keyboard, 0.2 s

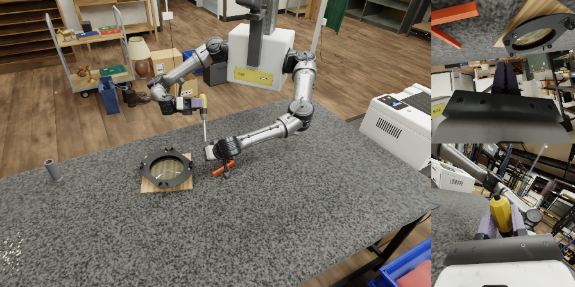R -53 622 1000, 93 -24 -28, -37 -58 -72, 29. L -29 790 846, -47 73 49, -86 -28 -42, 3. Base. Camera 942, 0 65 76, 100 0 0

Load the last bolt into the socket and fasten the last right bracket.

R> x29 L> x2 B -1 -1 0.1
